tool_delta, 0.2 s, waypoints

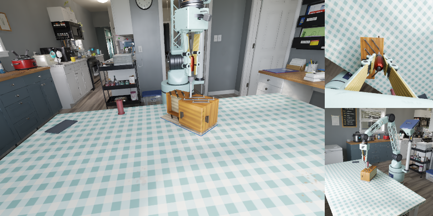R 124 124 719, 0 100 0, -81 0 -59, 27. Base. Camera 430, -2 39 92, 100 6 0

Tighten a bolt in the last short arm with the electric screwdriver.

R504500502501501500473 B500500500
